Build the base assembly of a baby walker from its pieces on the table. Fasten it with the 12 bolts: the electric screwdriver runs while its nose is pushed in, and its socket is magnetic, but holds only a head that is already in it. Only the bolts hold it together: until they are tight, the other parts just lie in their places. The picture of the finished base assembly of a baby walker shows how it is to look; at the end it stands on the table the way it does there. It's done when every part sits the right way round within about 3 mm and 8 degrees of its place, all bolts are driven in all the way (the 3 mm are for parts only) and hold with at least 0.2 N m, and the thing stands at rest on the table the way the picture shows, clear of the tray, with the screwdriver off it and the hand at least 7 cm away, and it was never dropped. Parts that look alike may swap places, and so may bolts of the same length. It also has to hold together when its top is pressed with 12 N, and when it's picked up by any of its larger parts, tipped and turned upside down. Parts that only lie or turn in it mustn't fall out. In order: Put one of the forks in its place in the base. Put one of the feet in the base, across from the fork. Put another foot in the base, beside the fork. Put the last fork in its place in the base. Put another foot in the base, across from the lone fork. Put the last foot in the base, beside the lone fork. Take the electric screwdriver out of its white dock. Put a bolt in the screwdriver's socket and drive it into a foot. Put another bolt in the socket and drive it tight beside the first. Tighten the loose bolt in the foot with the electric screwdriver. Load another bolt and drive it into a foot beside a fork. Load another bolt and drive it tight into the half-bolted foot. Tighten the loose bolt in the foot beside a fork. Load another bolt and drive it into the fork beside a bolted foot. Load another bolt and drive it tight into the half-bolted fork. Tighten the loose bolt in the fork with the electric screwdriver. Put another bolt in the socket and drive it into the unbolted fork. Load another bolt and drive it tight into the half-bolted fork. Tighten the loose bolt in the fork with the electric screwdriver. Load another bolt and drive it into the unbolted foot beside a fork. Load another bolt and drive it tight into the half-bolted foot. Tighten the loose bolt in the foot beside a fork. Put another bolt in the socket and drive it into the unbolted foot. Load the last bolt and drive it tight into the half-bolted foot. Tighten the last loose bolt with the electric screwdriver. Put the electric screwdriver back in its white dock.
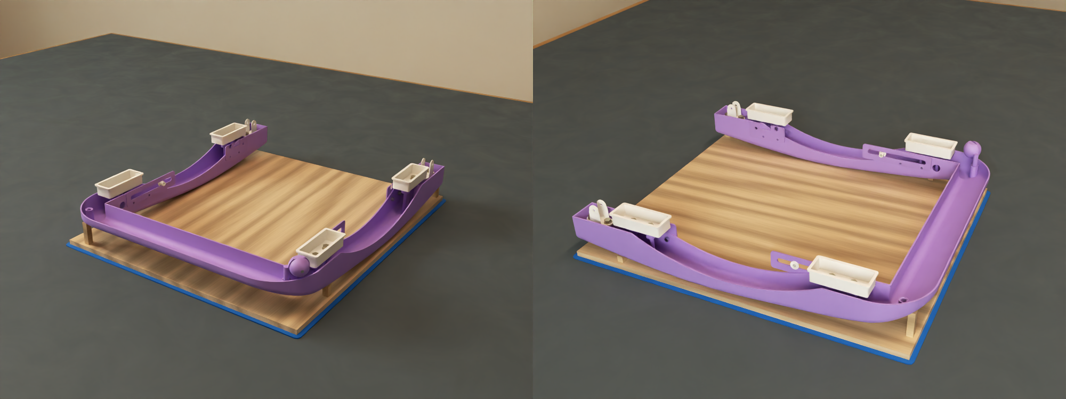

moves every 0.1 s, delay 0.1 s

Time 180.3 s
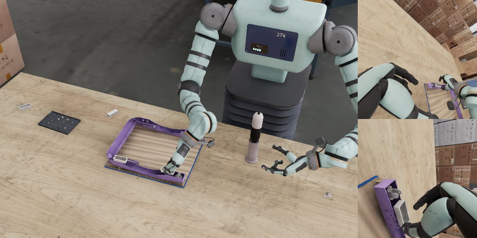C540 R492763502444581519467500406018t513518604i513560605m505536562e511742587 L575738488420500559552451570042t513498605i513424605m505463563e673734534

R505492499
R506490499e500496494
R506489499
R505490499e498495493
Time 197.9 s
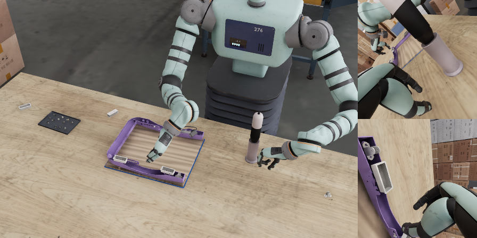C540 R477758509444581519467500406018t513518604i513560605m505536562e492740593 L578766507488599508595514473011t512477605i513444605m506463562e658732543

L504498501496517499500
L505498501496518499500
L507498500496518499500
L509498498497517499500e492495491
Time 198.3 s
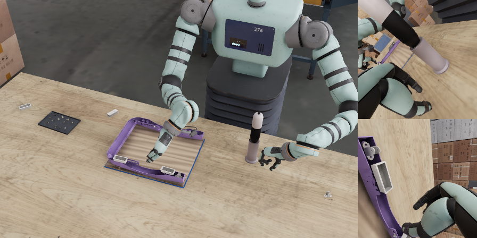C540 R477758509444581519467500406018t513518604i513560605m505536562e492740593 L580766507491599505585510448011t512477605i513444605m506463562e655729539

L513498496497517499500
L516499494497518498500
L519499492498518498500
L521498491498518498500
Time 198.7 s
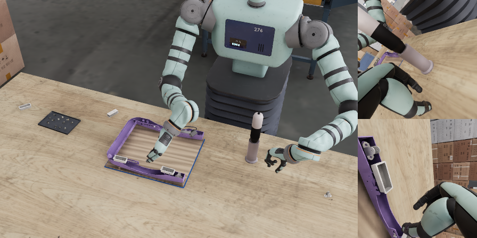C540 R477758509444581519467500406018t513518604i513560605m505536562e492740593 L586766505493600502568506427011t512477605i513444605m506463562e654726535

L522498492498518498500
L523499491498518498500
L525498489498518498500
L529497487498518498500
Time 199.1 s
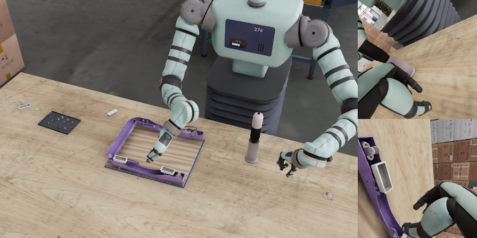C540 R477758509444581519467500406018t513518604i513560605m505536562e492740593 L596766500496600501545503411011t512477605i513444605m506463562e653720531

L534495485499517498500
L539494482499517498500
L542494480499518498500e500478489
L540494481500516498500e499476488
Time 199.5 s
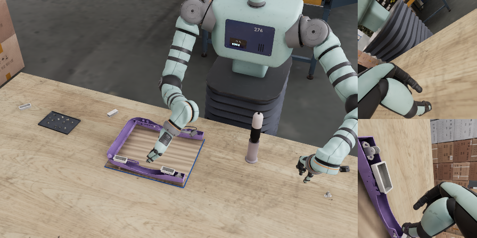C540 R477758509444581519467500406018t513518604i513560605m505536562e492740593 L611765493498600500519501402011t512477605i513444605m506463562e654714527

L536494483500514498500e499478490
L527495488499510498500
L516495494499506499500e498491496
L508496498499503499500
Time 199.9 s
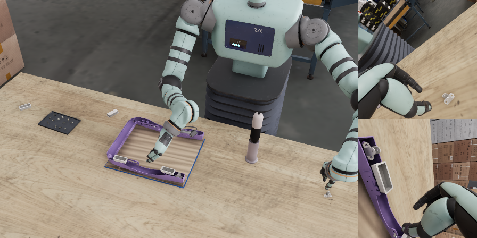C540 R477758509444581519467500406018t513518604i513560605m505536562e492740593 L627764485499600501499501400011t512477605i513444605m506463562e655705524

hold
hold
hold
hold
hold
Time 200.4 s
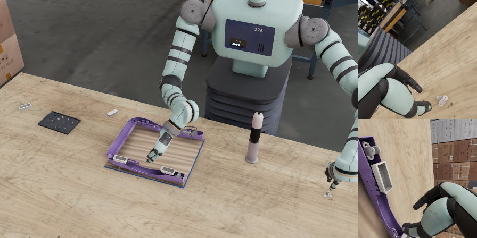C540 R477758509444581519467500406018t513518604i513560605m505536562e492740593 L629763484500600500496500400011t512477605i513444605m506463562e655703523

hold
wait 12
R496497503 L500500501
R491496505 L499502500
R483494509 L499504500
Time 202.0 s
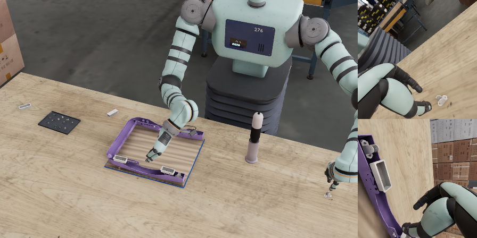C540 R476757510444581519467500406018t513518604i513560605m505536562e492740593 L629764484500600500496500400011t512477605i513444605m506463562e655704523

R477492513 L499506500
R474491514 L499505500
R475491513 L499503501
R482493511 L500501501
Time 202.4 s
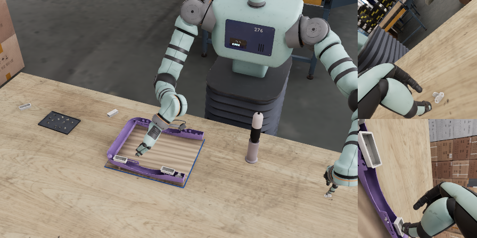C540 R466754514444581519467500405018t513518604i513560605m505536562e487740597 L629767483500600500496500400011t512477605i513444605m506463562e653706523

R489496507
R494497503
R498498502
hold
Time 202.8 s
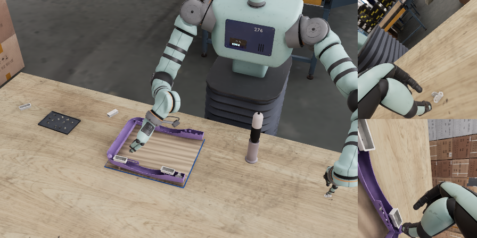C540 R461753517444581519467500405018t513518604i513560605m505536562e484740600 L629767483500600500496500400011t512477605i513444605m506463562e652706523

hold
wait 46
L500499502500499500500
L501499503500497500500
L503501504500496500500
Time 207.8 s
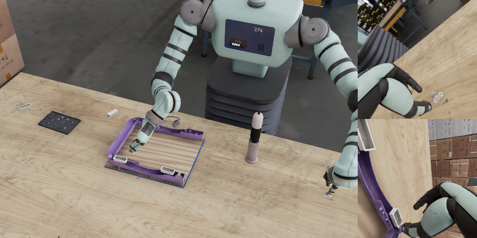C540 R462753517444581519467500406018t513518604i513560605m505536562e484741600 L629767483500600500497500400011t512477605i513444605m506463562e652706523

L504504504500495500500
L504507504500494500500
L503508505500495500500
L502508504500497500500
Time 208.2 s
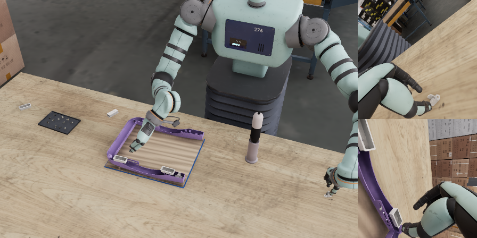C540 R462753517444581519467500406018t513518604i513560605m505536562e484741600 L631770484500600500505500400011t512477605i513444605m506463562e654708525

L501508503
L500506502
L499504502
L499502502
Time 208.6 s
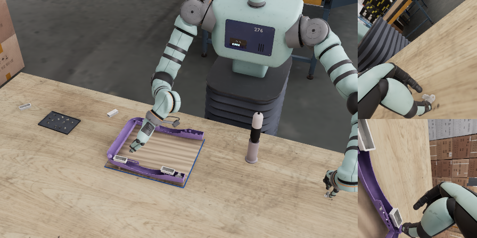C540 R462753517444581519467500406018t513518604i513560605m505536562e484741600 L631774485500600501507501400011t512477605i513444605m506463562e653710525

hold
L500499501
hold
hold
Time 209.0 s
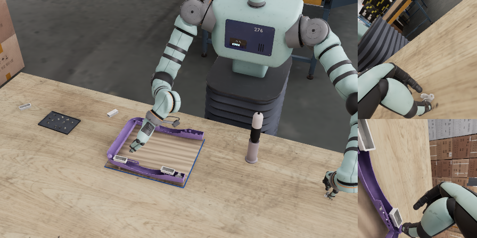C540 R462753517444581519467500406018t513518604i513560605m505536562e484740600 L631775485500600500507500400011t512477605i513444605m506463562e653711525

hold
hold
L500498502
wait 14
Lt500496500i500503500
Lt500493500i500505500
Li500505500
Lt500494500i500505500
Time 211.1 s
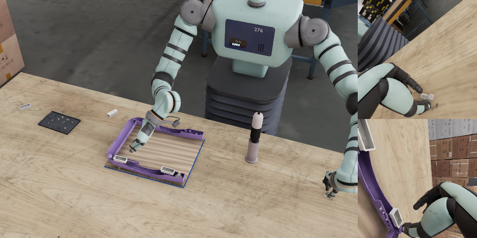C540 R462753517444581519467500406018t513518604i513560605m505536562e484741600 L631775485500600500507500400007t513474605i513446605m506463562e653711526

Lt500494500i501505500
Lt500498500
Lt501495498i501505498
Lt501493497i501506497m500500497
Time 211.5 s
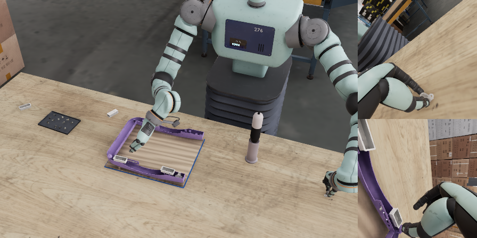C540 R462753517444581519467500406018t513518604i513560605m505536562e484740600 L631775485500600500507500400001t512470605i513450606m506463562e653711526

hold
Lt501491497i501507498
Lt501492498m500500497
hold
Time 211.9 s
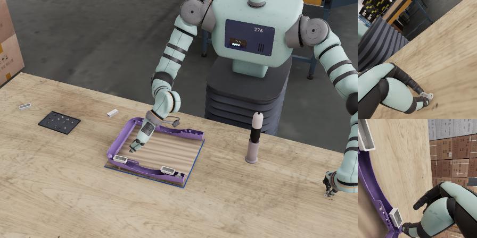C540 R462753517444581519467500406018t513518604i513560605m505536562e484741600 L631775485500600500507500400000t513469604i513450605m506463559e653711526

L499497501i501508498m500500497
L500494501
L500491502m500500498
L499485503500499500500
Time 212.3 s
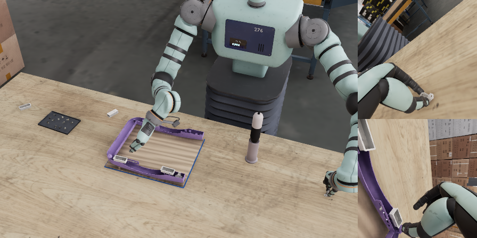C540 R462753517444581519467500406018t513518604i513560605m505536562e484741600 L631774485500600500507500400000t513469605i513451606m506463556e653710525

L496479504500497500500
L492472506500494500500
L487466508500491500500
L483460511500488500500
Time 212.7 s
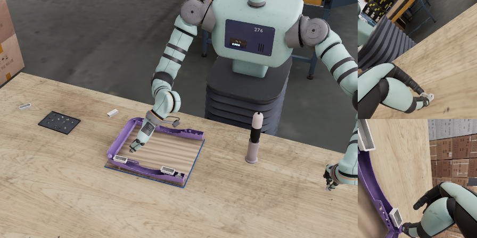C540 R462753517444581519467500406018t513518604i513560605m505536562e484741600 L629766486501600500512500401000t513470605i513451606m506463555e658706526

L480457514500486500500
L478455516501485501500
L477454516501484501500
L476453515501484501500
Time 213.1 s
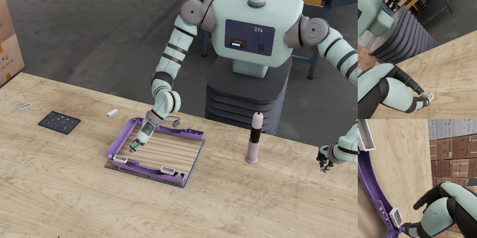C540 R462753517444581519467500406018t513518604i513560605m505536562e484740600 L621748491501600499531499405000t513470605i513451606m506463555e666696527

L476453515501484501500
L476453515501483501500
L476454515501484501500
L476459516501484501500
